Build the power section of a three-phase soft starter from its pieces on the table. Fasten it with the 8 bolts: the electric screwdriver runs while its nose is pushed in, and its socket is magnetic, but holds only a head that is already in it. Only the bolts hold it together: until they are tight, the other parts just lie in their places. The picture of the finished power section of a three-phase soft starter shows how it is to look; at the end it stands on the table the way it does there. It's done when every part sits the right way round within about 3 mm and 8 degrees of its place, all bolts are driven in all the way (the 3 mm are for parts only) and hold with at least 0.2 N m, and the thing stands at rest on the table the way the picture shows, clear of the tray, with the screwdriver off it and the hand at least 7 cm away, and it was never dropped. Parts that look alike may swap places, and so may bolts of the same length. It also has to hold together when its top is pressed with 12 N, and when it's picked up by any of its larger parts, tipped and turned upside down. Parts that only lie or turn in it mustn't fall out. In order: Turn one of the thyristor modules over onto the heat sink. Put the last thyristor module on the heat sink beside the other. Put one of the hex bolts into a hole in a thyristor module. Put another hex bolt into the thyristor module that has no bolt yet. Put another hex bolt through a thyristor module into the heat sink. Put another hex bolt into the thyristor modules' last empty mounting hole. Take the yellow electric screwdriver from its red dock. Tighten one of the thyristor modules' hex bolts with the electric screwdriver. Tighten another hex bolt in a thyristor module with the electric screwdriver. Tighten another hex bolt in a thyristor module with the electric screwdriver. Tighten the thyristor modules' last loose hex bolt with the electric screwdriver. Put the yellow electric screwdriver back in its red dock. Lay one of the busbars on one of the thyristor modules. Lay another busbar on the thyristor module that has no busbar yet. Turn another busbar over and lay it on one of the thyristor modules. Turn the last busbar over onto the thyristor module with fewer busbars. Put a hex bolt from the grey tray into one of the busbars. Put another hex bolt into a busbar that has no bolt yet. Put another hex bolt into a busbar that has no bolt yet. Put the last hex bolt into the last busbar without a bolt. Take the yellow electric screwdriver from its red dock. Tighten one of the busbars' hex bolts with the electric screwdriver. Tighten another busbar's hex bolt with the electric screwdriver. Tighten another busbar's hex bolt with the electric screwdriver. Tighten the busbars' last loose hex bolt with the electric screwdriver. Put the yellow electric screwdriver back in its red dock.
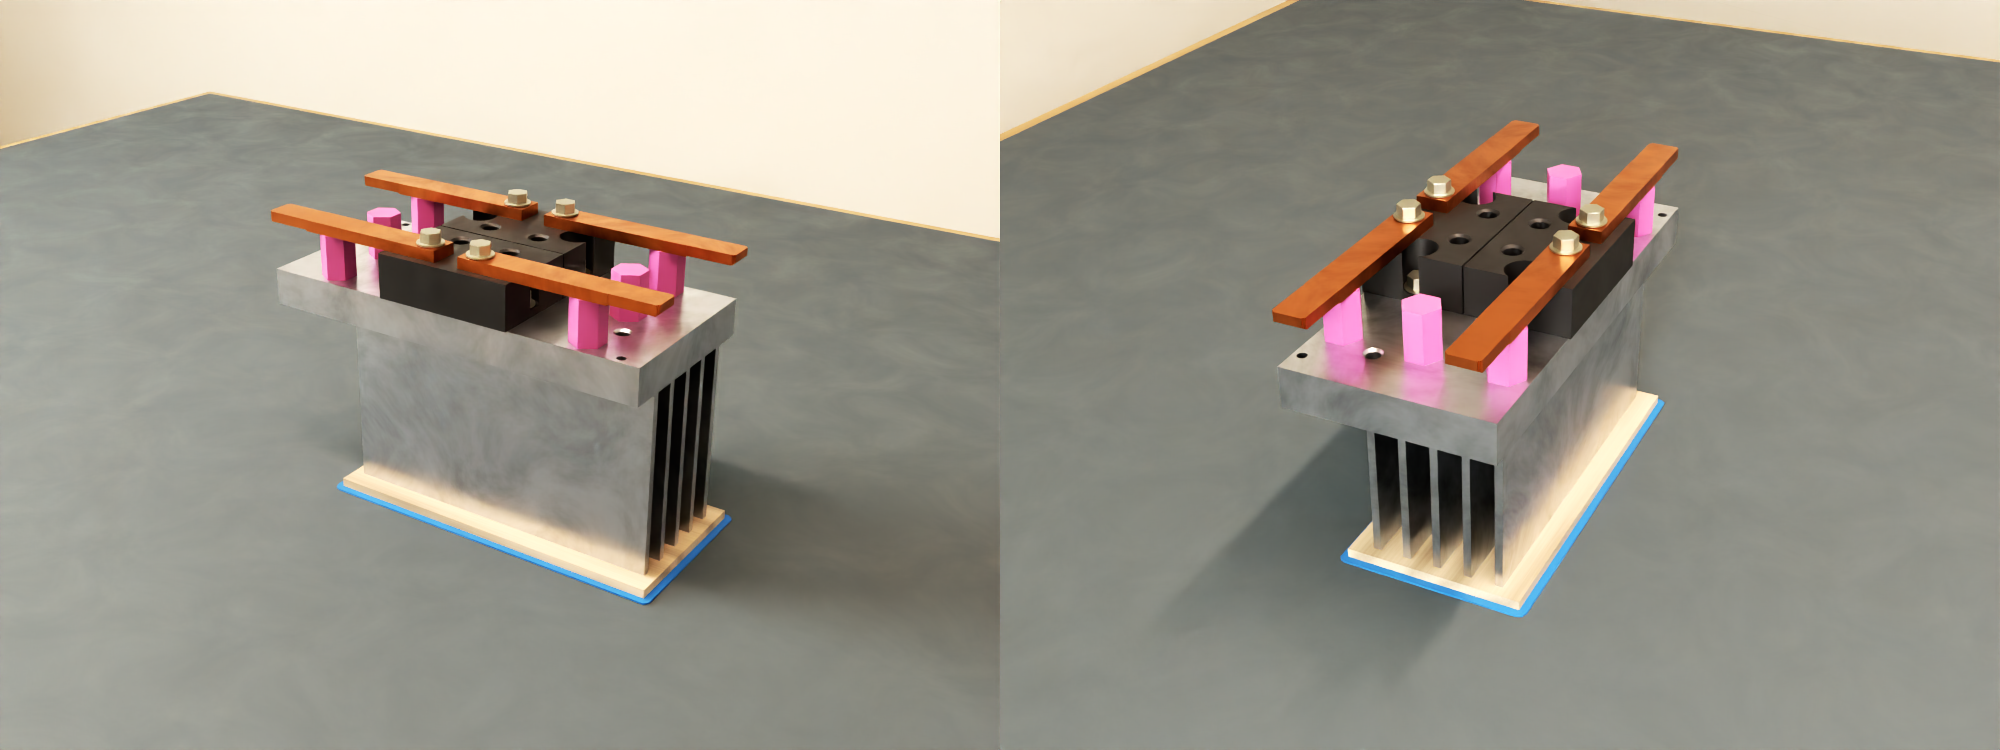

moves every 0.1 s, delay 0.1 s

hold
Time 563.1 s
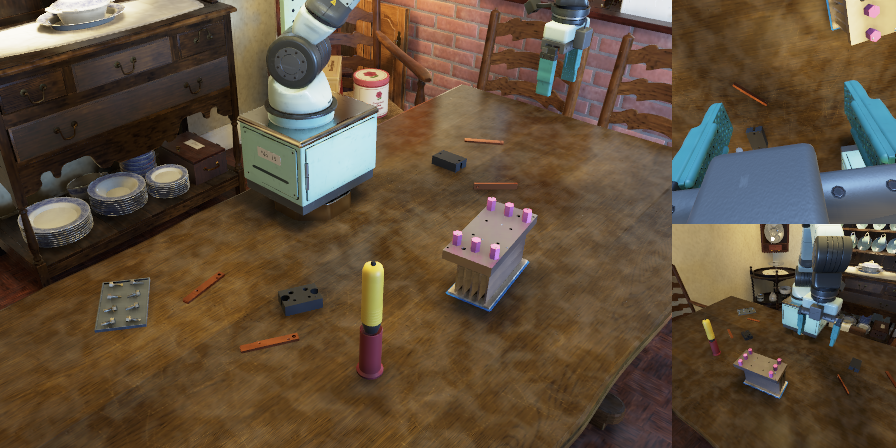C533 R609631571500600500431500427094e532552589

hold
hold
hold
hold
hold
hold
hold
hold
R500500500
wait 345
R499503503500498501500
R497508509500495503500
R496513517500492504500
R495517524499489506500
R494520529499486507500
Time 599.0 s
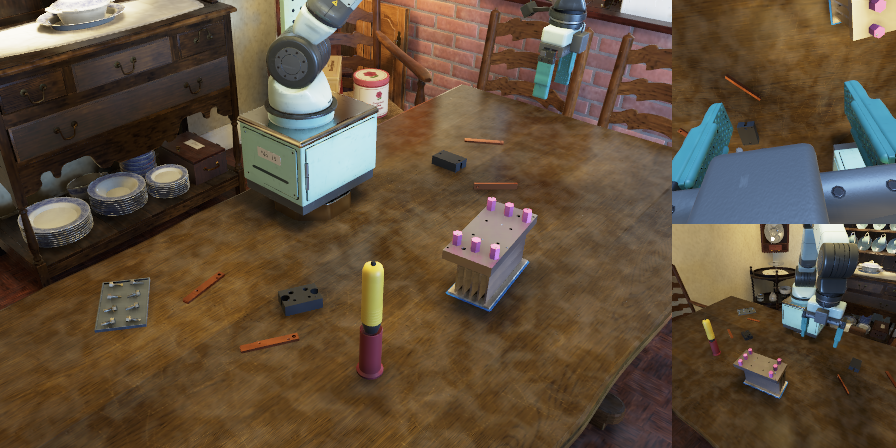C533 R608635576495600500438497422094e533552590

R492523532500484508500
R491524533500484509500
R491524533499484509500
R490525535499483509500
R490524534500484509500
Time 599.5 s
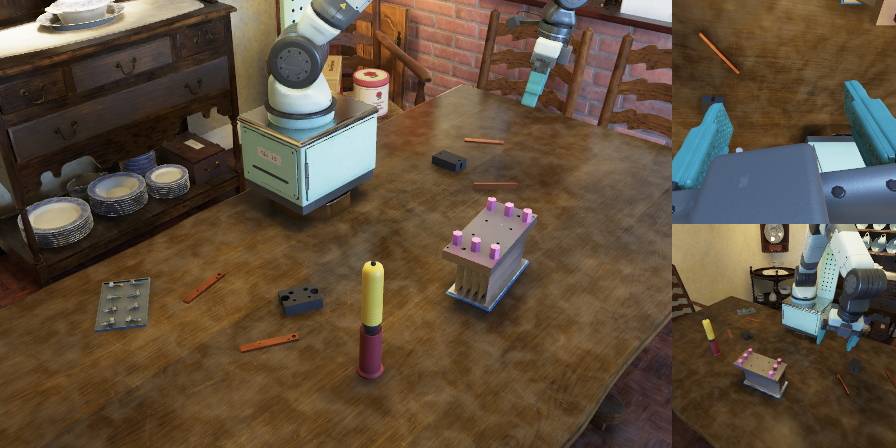C533 R604647593481598495464488408094e539556595

R489525535500484509500
R489523532499484509500
R489525534499484509500
R490525533499484509500
R489525532500484509500
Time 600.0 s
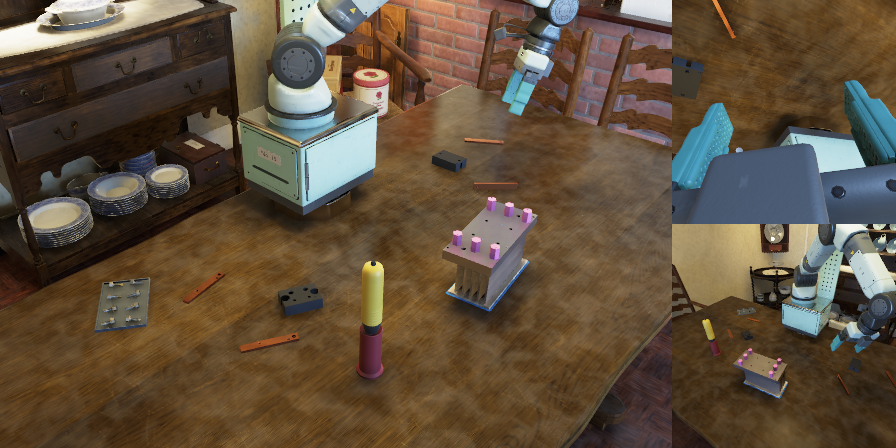C533 R598660611468594486495484402094e547563604

R489525532500484510500
R489524531499485510500
R488525533499484510500
R488524533499485509500
R487525532499484510500
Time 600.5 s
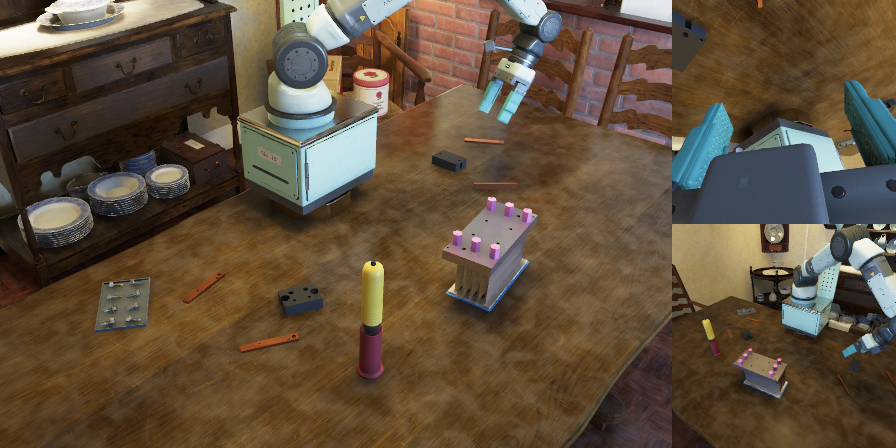C533 R592673628457587474526484405094e555574614

R488524530499485510500
R488525530499485510500
R488525530499485510500
R488525530499485511500
R489525529499485510500
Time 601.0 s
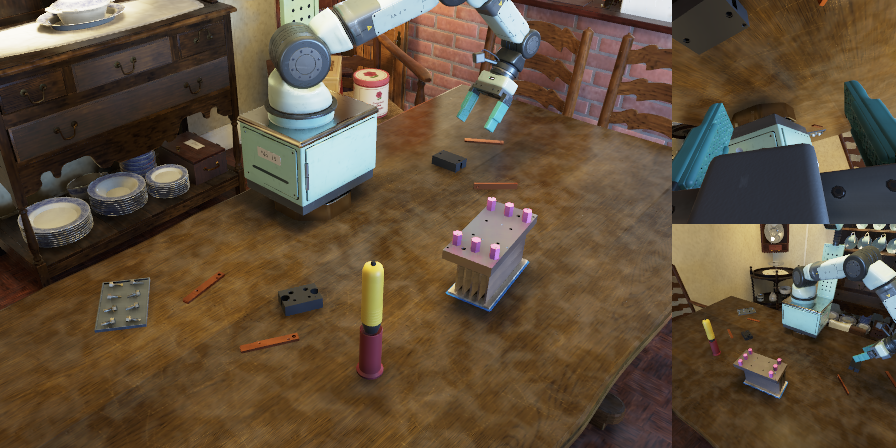C533 R585686644451577459554490416094e560590629

R488527530499485510500
R488529526498487510500
R489534520498490508500
R491534512499493505500
R494528504
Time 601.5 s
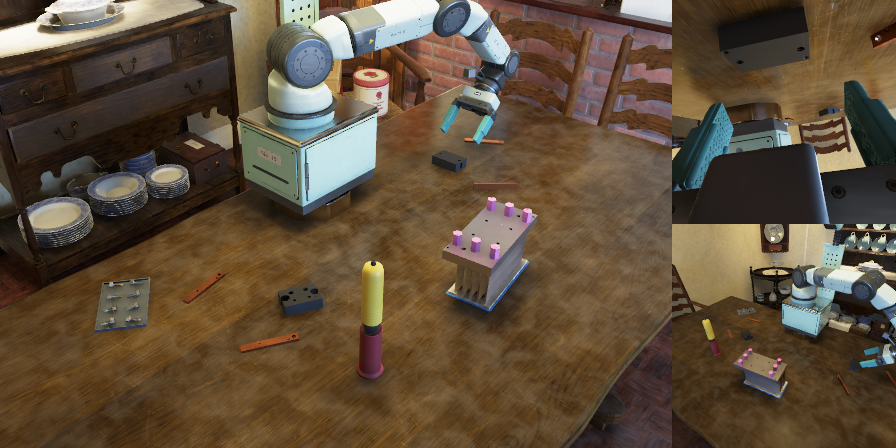C533 R580701657450567446572499431094e560612644

R497520500
R499509499
hold
R500500500
hold
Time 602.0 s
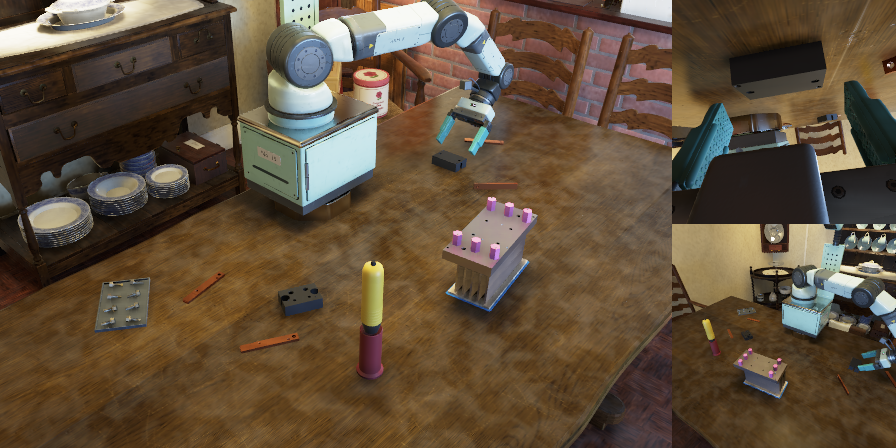C533 R578708657450567445573499432094e560619646

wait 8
R500500500500500500494
R498503498
R495507495
R492510492
R490512491
R490512491
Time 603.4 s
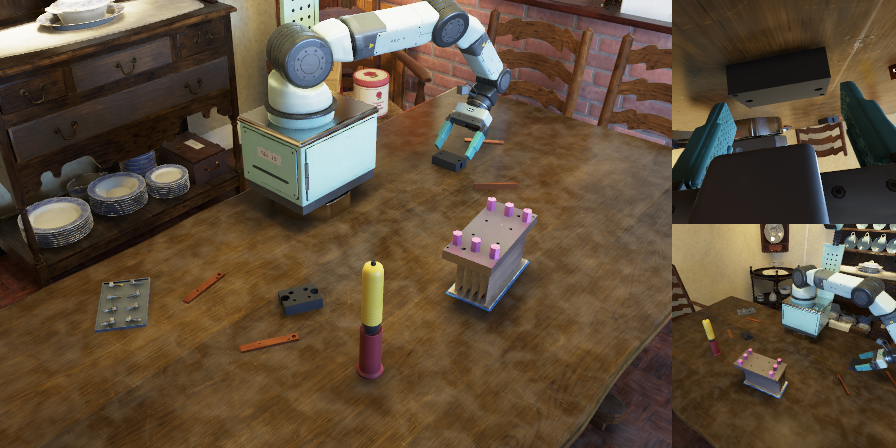C533 R576711655450567445573499432088e560618645

R491512492
R494508495
hold
hold
R501500500500500500460
R500500500500500500460
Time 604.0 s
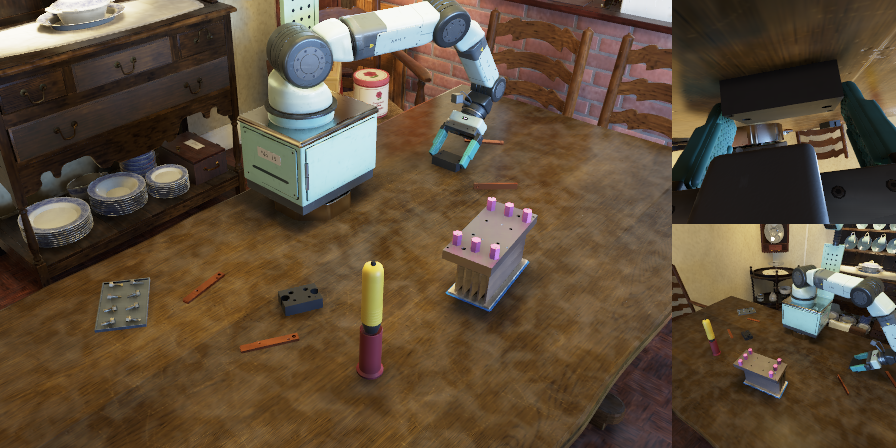C533 R573715652450567445573499432088e561618644

R500500500500500500460
hold
R500500500500500500490
R500500500500500500490
R500500500500500500490
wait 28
R500498500
R501490500501500500500
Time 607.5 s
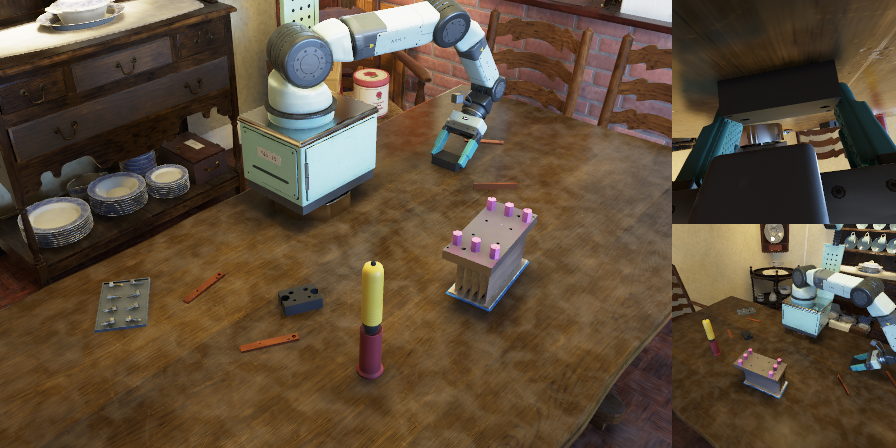C533 R573715652450567445573499432077e561618644

R501483501503499500500
R501482501508498499500
R501487500514498498500
R501492500517498498500
R500497500518497498500
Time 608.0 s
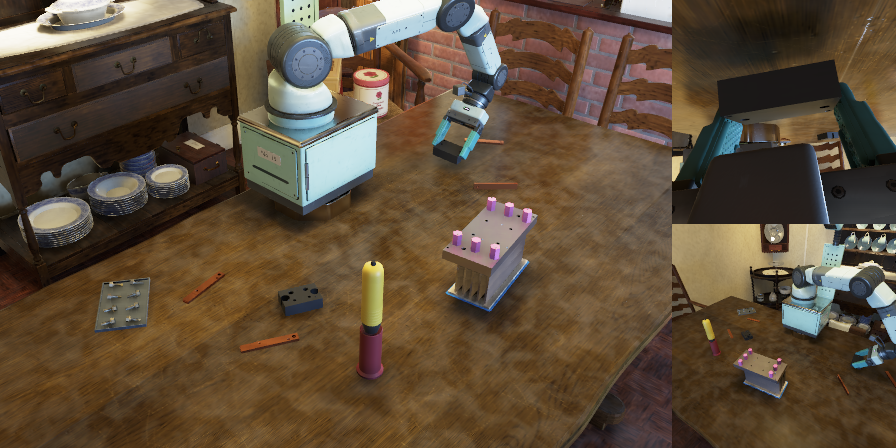C533 R573708652453576455575508435077e562607639

R500500500518496497500
R501502500519496496500
R501502501518496496500
R501502500518496496500
R500501500518496495500
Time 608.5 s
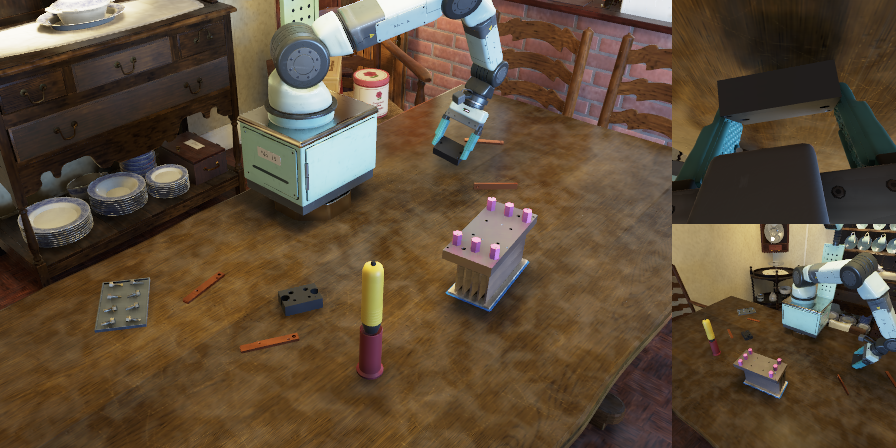C533 R573709652460589479581523445077e563596625

R500502500518496495500
R501502500517496494500
R501502500517496494500
R500501501517495493500
R500500500517495493500
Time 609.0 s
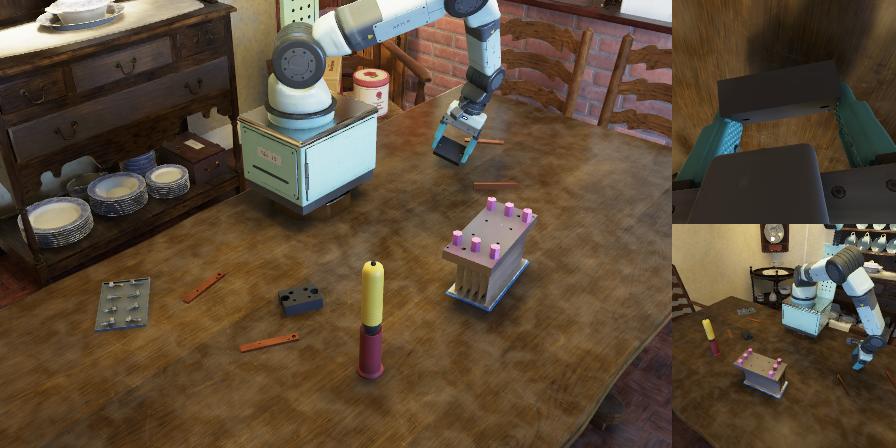C533 R574710652471595505587529460077e563590609

R501500500517495493500
R501501500517495493500
R501501501516496492500
R501500500516496491500
R500499500516496491500
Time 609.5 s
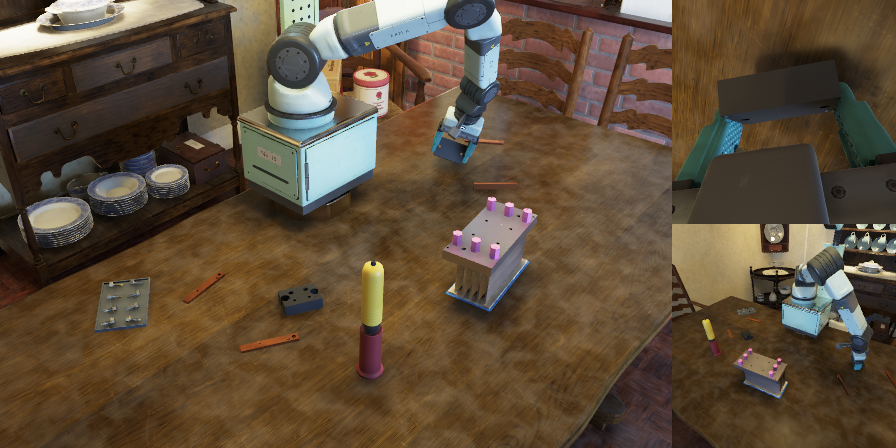C533 R574711653482593532594526477077e563591591

R500499500516496490500
R501499500516496490500
R501499500516496490500
R501499499515496490500
R501499500514496489500
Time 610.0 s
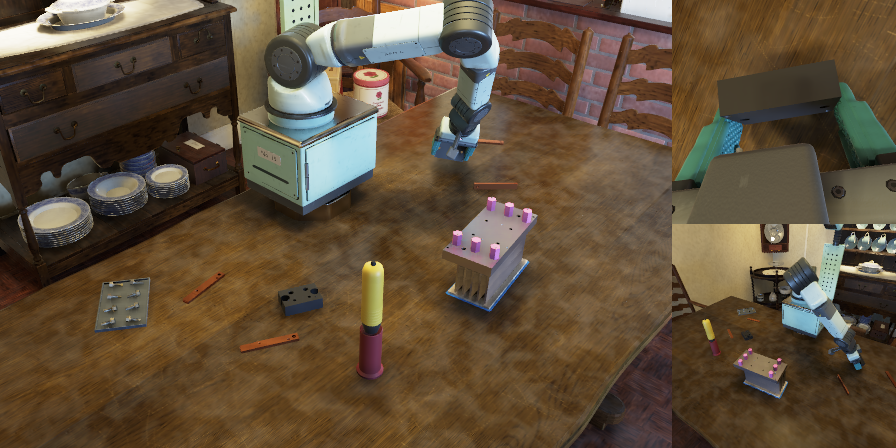C533 R574710653495582556599513490077e560599571

R501502500513497490500
R500507500511498492500
R500512500507499495500
R500514500
R500510499
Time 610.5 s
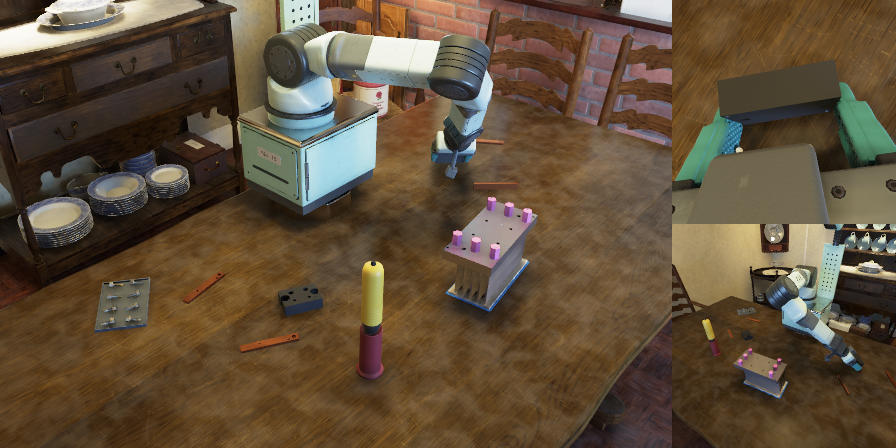C533 R575714653503571570600500495077e556615555

R500504500500500500500
R500500500
hold
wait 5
R500501500
R500502500
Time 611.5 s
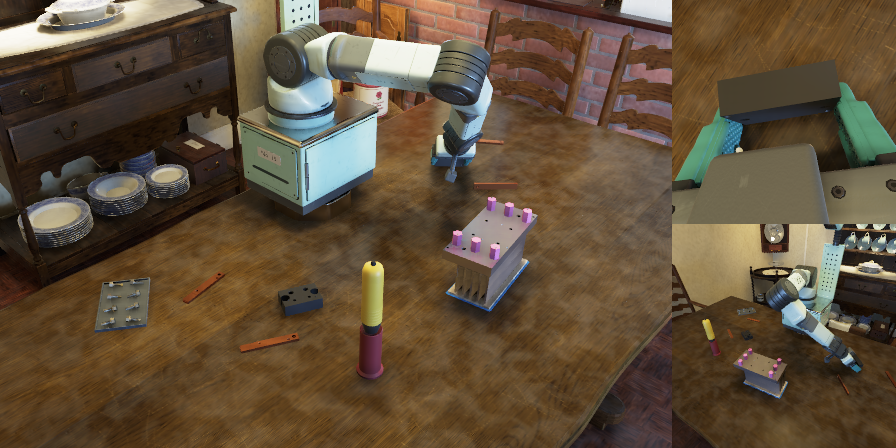C533 R575715653503571570600500495077e556617555

R500503500
R500503500
R500503500
R500500500
hold
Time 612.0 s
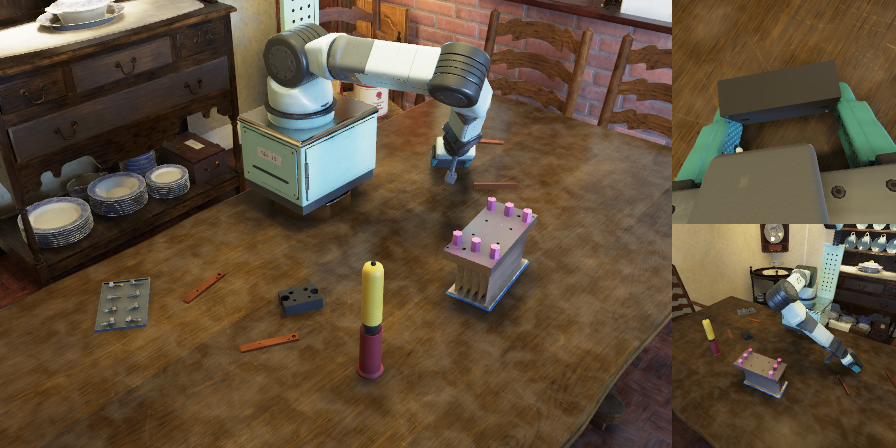C533 R575716653503571571600500495077e556618555

hold
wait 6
R500500500500500500514
R500500500500500500511
hold
hold
